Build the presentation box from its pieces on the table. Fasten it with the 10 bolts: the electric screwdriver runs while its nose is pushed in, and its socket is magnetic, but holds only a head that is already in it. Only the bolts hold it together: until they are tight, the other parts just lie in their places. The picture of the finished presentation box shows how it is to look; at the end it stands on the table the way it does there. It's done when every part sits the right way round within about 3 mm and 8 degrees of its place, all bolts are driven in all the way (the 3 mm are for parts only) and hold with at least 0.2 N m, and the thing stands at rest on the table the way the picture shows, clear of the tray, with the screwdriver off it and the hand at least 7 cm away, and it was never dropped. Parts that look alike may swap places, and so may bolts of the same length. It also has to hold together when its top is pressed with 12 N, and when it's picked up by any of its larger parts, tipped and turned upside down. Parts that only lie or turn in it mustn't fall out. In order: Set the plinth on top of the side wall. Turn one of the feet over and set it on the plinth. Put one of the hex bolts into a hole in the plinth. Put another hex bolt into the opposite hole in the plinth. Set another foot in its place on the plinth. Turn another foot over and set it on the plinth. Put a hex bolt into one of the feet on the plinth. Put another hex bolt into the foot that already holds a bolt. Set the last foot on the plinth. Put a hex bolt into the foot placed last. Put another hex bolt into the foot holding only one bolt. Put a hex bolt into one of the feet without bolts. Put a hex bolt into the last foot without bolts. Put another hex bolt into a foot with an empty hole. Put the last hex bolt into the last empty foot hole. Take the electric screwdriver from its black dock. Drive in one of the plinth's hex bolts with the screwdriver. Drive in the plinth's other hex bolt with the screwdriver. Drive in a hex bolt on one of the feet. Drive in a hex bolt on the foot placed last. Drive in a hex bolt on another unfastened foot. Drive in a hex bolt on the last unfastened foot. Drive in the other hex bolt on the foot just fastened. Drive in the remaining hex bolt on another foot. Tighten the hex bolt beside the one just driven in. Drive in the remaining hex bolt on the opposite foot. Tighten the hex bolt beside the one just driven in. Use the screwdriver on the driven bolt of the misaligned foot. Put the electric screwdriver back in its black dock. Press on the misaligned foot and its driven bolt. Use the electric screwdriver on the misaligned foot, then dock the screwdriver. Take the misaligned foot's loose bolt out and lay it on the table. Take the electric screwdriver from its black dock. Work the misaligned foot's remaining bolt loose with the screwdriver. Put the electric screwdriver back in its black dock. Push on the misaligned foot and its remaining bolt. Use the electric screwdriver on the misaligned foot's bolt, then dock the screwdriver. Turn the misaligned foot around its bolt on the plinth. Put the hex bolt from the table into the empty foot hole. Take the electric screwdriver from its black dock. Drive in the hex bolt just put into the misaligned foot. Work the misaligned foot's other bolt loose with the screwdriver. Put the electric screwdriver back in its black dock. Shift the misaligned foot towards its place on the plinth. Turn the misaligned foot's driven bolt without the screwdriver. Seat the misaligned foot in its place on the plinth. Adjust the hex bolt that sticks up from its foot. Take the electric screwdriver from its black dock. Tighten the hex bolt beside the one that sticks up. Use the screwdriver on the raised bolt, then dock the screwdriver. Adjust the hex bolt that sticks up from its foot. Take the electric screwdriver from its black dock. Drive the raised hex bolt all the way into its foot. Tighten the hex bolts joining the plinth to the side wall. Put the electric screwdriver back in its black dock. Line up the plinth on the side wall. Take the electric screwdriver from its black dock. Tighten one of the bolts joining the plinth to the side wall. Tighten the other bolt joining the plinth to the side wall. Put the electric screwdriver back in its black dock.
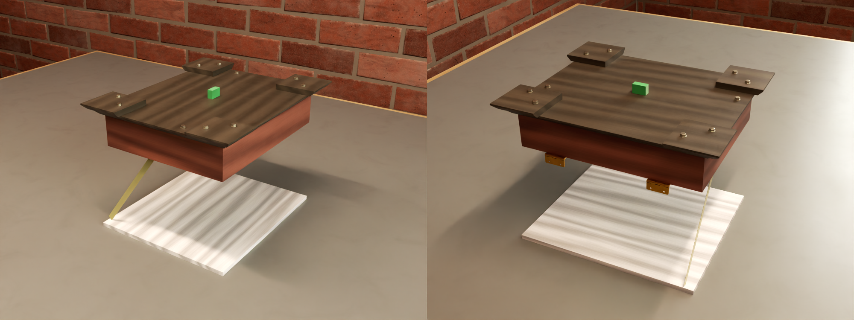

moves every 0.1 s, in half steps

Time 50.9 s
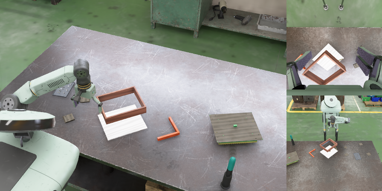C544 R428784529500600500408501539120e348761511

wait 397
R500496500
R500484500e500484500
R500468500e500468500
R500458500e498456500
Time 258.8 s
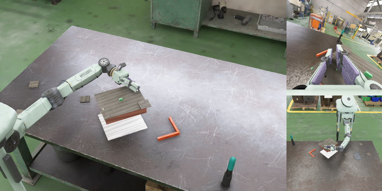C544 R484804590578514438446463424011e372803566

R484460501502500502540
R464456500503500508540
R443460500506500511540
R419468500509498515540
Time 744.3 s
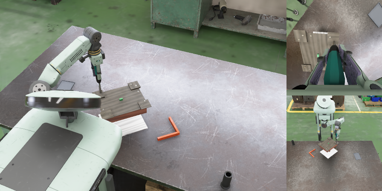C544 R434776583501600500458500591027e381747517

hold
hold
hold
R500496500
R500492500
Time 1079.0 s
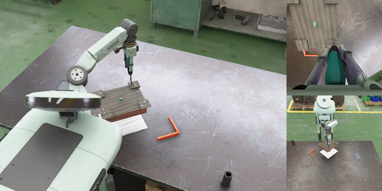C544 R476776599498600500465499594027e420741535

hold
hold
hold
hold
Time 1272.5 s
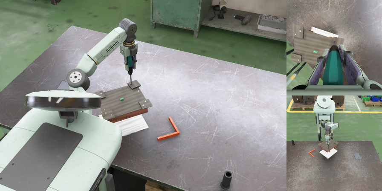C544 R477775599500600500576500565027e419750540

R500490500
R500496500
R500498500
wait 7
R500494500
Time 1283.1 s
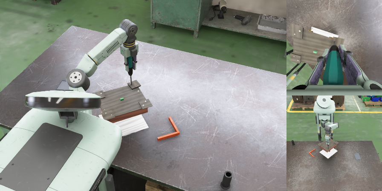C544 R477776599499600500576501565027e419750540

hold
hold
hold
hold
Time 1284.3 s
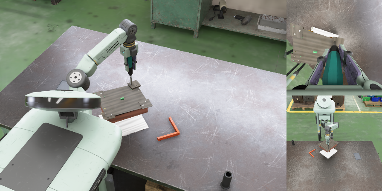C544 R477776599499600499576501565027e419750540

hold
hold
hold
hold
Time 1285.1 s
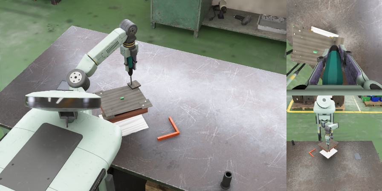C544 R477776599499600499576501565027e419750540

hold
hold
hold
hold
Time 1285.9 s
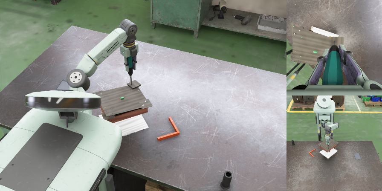C544 R477776599499600499576501565026e419751540

hold
hold
hold
hold
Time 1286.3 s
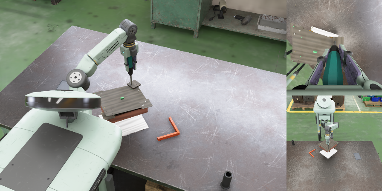C544 R477776599499600499576501565027e418750540

hold
hold
hold
hold
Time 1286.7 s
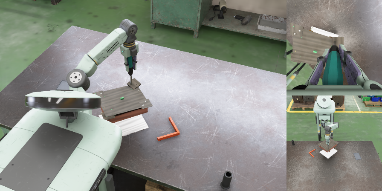C544 R477776599499600499576501565027e419750540

hold
hold
hold
hold
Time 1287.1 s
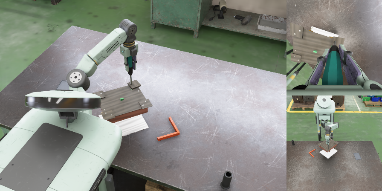C544 R477776599499600499576501565027e419750540

hold
hold
hold
hold
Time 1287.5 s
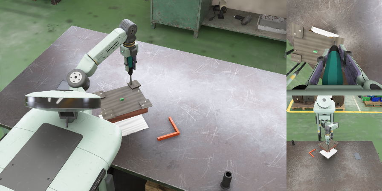C544 R477776599499600499576501565027e419750540

hold
hold
hold
hold
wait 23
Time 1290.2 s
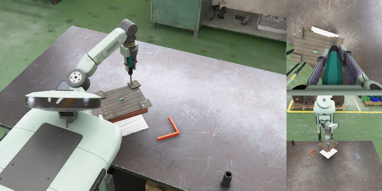C544 R477776599499600499576501565027e419750540

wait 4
R498508502
R498500502
R500492502
R500496502
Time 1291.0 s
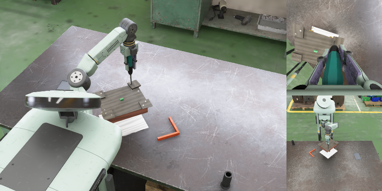C544 R477775599499600498576502565027e420750540

hold
hold
hold
hold
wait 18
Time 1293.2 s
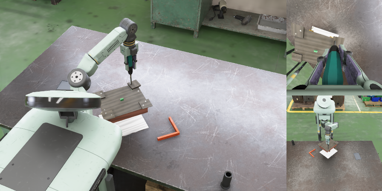C544 R477775599499600498576502565027e420750540

hold
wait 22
R498496500
R498494502
R498492502
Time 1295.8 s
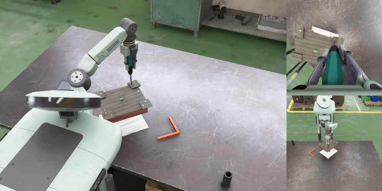C544 R477775600499600497576502565027e420750540

R500488500
R502486498
R502490498502500500500
hold
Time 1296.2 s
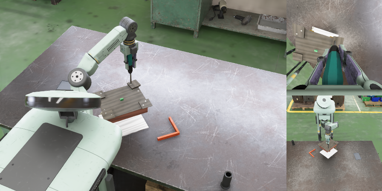C544 R477773599499600499576502565027e420749540

hold
R500498500
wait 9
R500496500
R500492500
R502490498
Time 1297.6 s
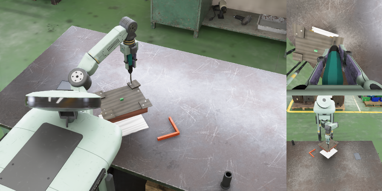C544 R477773600499600499576502565027e421749540

R503490495
R505492493
R507492491
R507494493
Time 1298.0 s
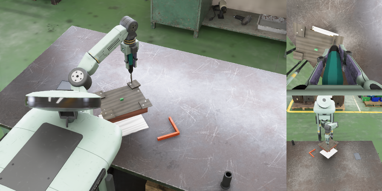C544 R478772598499600499576502565027e421748540

R505496495
R504498497
hold
hold
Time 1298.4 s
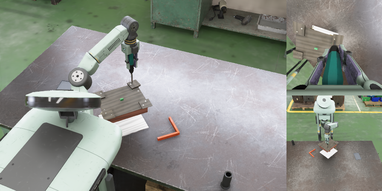C544 R478771598499600499576502565027e421748540

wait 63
R500498498
R508498488500508500500
R522498476500518500500
R541500456500528500500
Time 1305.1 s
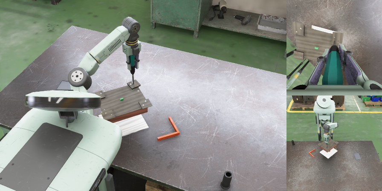C544 R481771594499600499581502559027e421748540

R558500437500536500500
R568500423500536500500
R571498419500532500500
R573498418498528500500
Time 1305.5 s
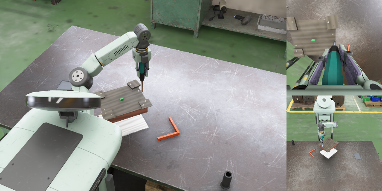C544 R495772579498600500593502537027e422747540

R576500420498526500500e534502506
R577502418498522500500
R577504416500520500500
R577506416500518500500
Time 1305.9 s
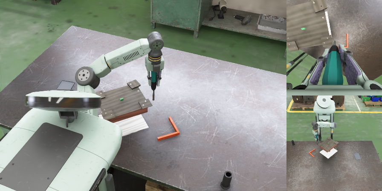C544 R511773562498600500597502522027e430747540

R575506418500518500500
R572512423498518500500
R572518423498518498500
R572526423500516498500
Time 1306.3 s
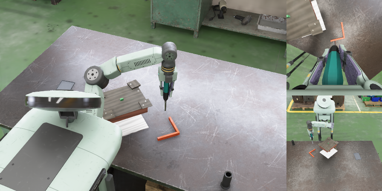C544 R526776545498600500600502510027e441746540

R574530422500516500500e561512500
R572530423500516500500
R572530421500516500500
R574526420500516498500
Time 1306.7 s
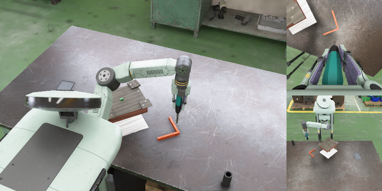C544 R540783529497600501600503498027e454747539

R574524420500516498500
R574520420498518500500
R576516420500518500500
R574514420500518500500
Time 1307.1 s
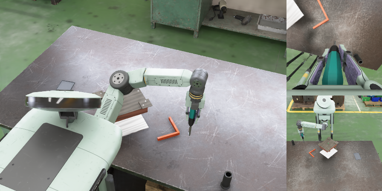C544 R556787512497600501599503486027e471748534

R574514420500518498500
R574514420500520498500
R574514420500520498500
R575514416500520500500
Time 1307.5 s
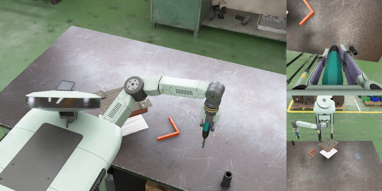C544 R571790495497600501596504472027e488750525

R573512418500522500500
R575512418500526498500
R577514418500530498500
R572514425500534498500
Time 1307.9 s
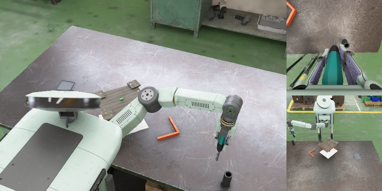C544 R586793478496600501589504454027e504753511

R565510432500536500500
R552508446498538498500
R539506457498536498500
R526504475498528498500
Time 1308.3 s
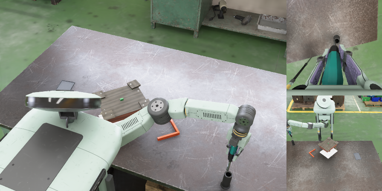C544 R596795467497600501575503434027e514756496

R514500485498520498500
R505498495
R502498498500504500500
R500498500
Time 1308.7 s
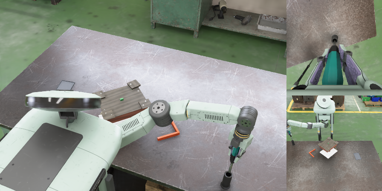C544 R597796466497600500570502429027e516757494

hold
hold
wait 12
R500502500
R500508500
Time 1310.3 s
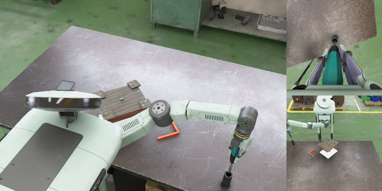C544 R597796466497600500570503429027e516757493

R498516500
R498524500
R498532500
R500540500498500500500
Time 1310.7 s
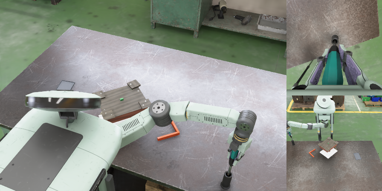C544 R597802466497600500570503429027e516759496

R500544500
R500548500
R500550500
R500548500
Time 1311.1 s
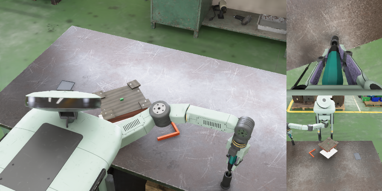C544 R597812466497600500570502429027e516764499

R500540500
R500532500
R500518500
R500510500
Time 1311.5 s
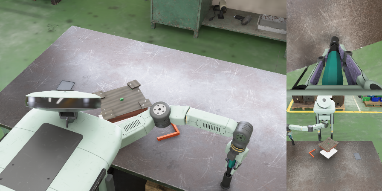C544 R597818466497600500570502429027e516767501

R500504500
hold
hold
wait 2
R498500500
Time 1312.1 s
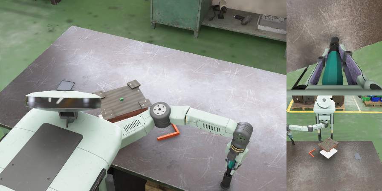C544 R597819466497600500570502429027e516768501

R500504500
R500508500
R500508500
R498508500
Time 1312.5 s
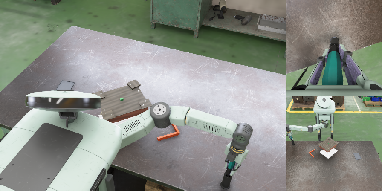C544 R597821466497600500570502429027e516768501

R500508500
R500508500
R500506500
R500504500
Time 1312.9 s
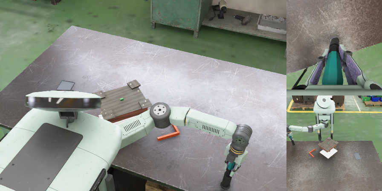C544 R597823466497600500570502429027e516769502

hold
hold
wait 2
R500500500500500500517
hold
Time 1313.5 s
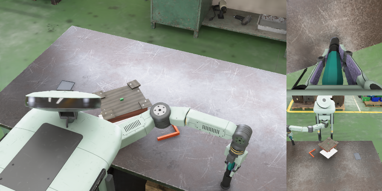C544 R597823466497600499570502429029e516769502

hold
hold
hold
hold
R498496500
